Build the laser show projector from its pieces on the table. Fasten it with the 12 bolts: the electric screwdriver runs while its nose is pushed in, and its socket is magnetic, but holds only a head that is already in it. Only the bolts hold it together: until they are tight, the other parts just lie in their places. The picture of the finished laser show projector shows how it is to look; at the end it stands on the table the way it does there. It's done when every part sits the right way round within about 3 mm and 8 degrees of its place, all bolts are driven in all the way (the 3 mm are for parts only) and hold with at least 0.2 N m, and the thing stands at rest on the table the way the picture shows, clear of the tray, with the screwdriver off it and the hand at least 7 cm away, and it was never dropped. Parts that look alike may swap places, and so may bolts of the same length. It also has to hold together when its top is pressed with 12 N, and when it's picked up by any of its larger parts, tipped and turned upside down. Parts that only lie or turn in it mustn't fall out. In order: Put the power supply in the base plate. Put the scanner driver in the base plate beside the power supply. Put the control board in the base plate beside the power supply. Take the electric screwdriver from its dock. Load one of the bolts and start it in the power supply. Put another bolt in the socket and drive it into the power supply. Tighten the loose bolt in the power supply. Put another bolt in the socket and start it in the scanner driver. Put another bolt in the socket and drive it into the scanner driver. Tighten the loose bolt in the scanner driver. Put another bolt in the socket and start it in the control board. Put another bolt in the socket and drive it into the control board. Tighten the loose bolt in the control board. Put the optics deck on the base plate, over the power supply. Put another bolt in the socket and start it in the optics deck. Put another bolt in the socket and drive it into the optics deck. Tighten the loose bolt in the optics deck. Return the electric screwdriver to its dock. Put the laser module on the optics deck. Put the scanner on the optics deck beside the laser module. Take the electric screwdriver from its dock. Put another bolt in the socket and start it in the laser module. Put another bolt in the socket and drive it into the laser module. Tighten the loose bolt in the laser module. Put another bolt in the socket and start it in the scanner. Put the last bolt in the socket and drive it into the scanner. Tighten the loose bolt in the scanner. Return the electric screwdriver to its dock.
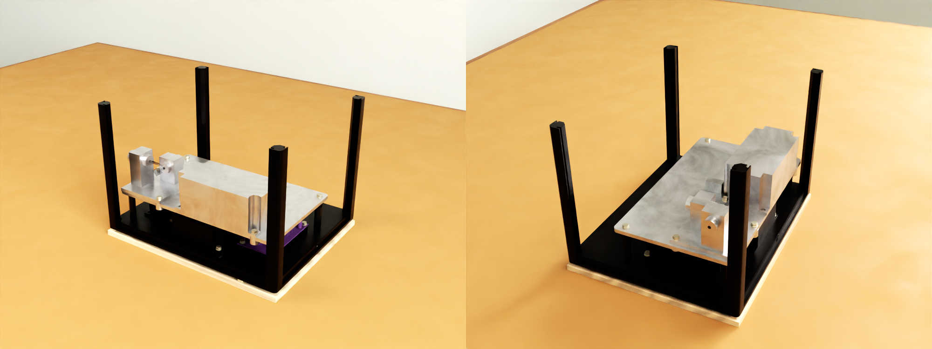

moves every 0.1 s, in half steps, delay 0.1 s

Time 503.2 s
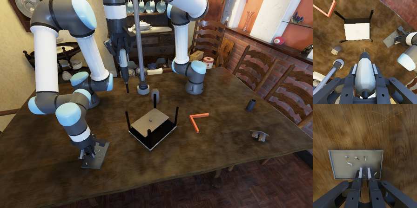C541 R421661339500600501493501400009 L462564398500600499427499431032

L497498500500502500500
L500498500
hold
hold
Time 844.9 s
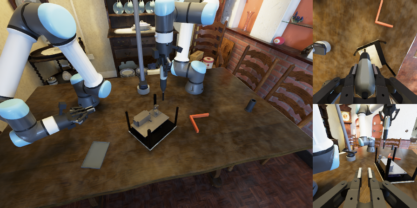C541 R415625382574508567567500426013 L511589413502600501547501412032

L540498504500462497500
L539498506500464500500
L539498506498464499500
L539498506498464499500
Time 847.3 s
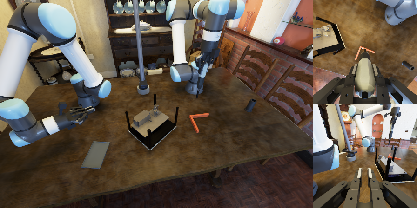C541 R415625382574508567567500426013 L563589419501600501581499559032

L539498506500464500500
L539498506498462499500
L539498506500462497500
L541498507501462498500
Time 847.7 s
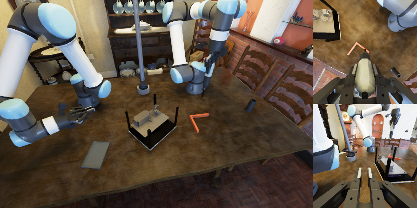C541 R415625382574508567567500426013 L572589421501600502561498579032

L537496504500466500500
L523496503498480499500
hold
hold
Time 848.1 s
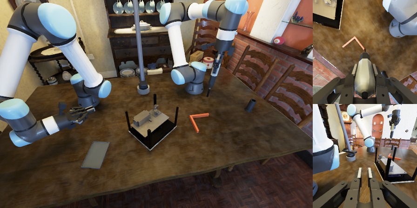C541 R415625382574508567567500426013 L578589422501600501544498590032

L498498499500500500500
hold
L504498501500496500500
L519498502500482500500
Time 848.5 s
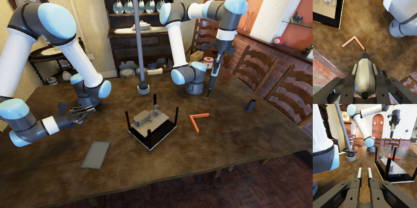C541 R415625382574508567567500426013 L578589421501600501543498590032

L533498504500468500500
L539498503500464500500
L540498504500462500500
L539498506501462498500
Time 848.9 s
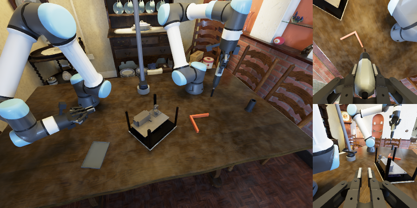C541 R415625382574508567567500426013 L586589422500600501519499598032

L541496507501462498500
L541496507498464499500
L541498507498464499500
L539498506501462498500
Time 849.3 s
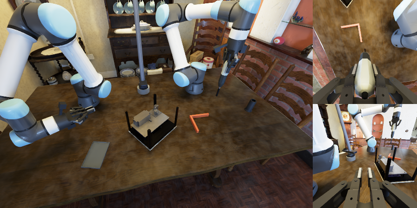C541 R415625382574508567567500426013 L595589424500600501490499600032

L540498504501462498500
L540498504498464499500
L539496506498462499500
L539496506501462498500
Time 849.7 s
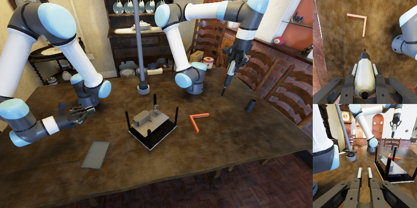C541 R415625382574508567567500426013 L603589425500600501463499593032

L539496506501464498500
L539498506500464500500
L540498504498462499500
L542498505500462500500
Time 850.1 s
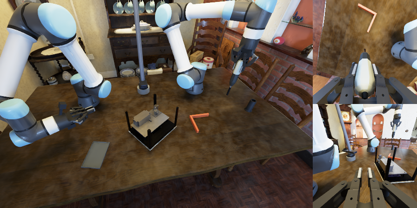C541 R415625382574508567567500426013 L612589426500600501438499578032

L539498506501464498500
L539500506501464498500
L540502504498462499500
L540504504498462499500
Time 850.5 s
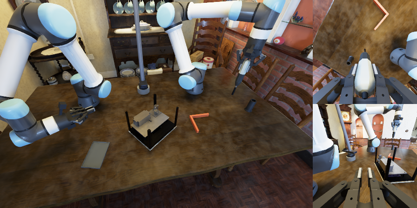C541 R415625382574508567567500426013 L621589427500600501419499558032

L539504506501462498500
L539504506501464498500
L539504506500462500500
L539504506498462499500
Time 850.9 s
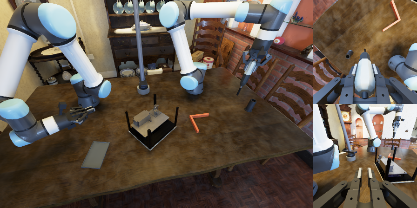C541 R415625382574508567567500426013 L630591428500600501406499533032

L540504504498464499500
L540506504500464500500
L539504506501462498500
L539504506501462498500
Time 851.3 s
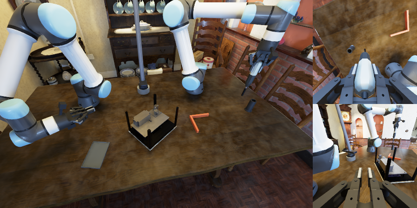C541 R415625382574508567567500426013 L638592429500600501400500505032

L539504506500464500500
L539506506500464500500
L539504506500462497500
L539504506500462497500
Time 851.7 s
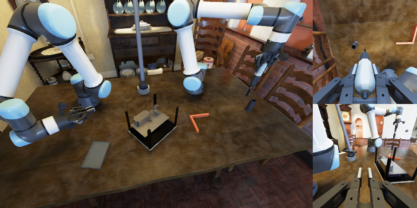C541 R415625382574508567567500426013 L647594431500600501403500477032

L540504504500462500500
L540506504500462500500
L537504504500464500500
L539504506498464499500
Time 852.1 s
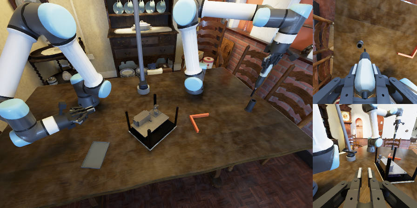C541 R415625382574508567567500426013 L655595431500600500413500451032

L536510506498466499500
L526526506501474498500
L517542504501482498500
L510556500500490500500
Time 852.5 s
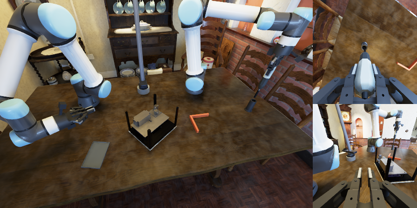C541 R415625382574508567567500426013 L662601433500600500425500434032

L503566500
L500564500
L500554500
L500540500
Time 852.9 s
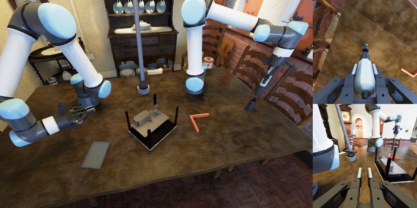C541 R415625382574508567567500426013 L662615432500600500426500433032

L497528500
L497522500
L500520500
L500518500
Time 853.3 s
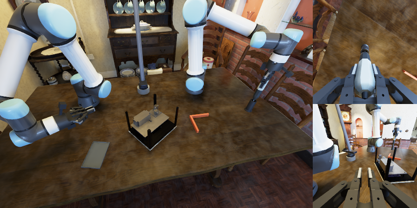C541 R415625382574508567567500426013 L662621432500600500426500433032

L500516500
L500512500
L500506500
L500500500
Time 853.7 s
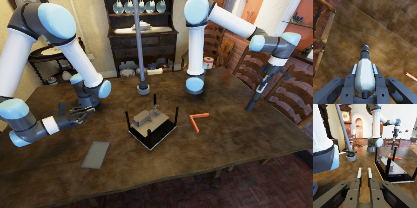C541 R415625382574508567567500426013 L662624432500600500426500433032

hold
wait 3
L500500500500500500528
hold
hold
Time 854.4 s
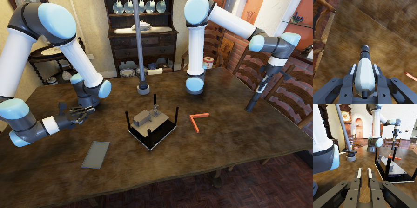C541 R415625382574508567567500426013 L662624432500600500426500433062

hold
L500498500
L500488500
L500476500
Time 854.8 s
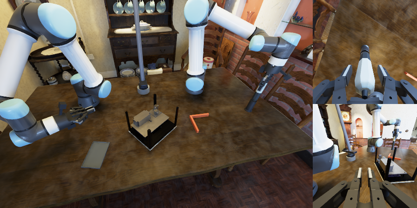C541 R415625382574508567567500426013 L662623432500600500426500433060

L500458500
L500444500
L502432501
L502434501
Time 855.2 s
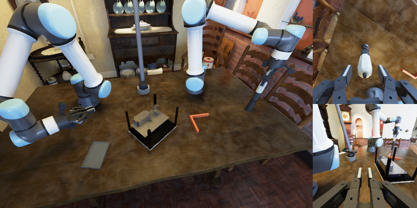C541 R415625382574508567567500426013 L662612433500600500426500433060

L500444500
L500464500
L500482500
hold
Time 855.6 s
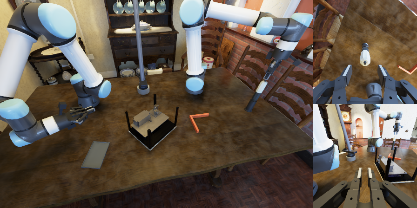C541 R415625382574508567567500426013 L662603433500600500426500433060

hold
hold
hold
hold
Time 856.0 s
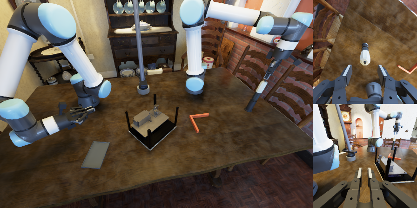C541 R415625382574508567567500426013 L662603433500600500426500433060

hold
hold
hold
hold
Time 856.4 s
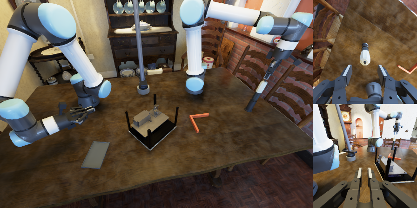C541 R415625382574508567567500426013 L662603433500600500426500433060

done
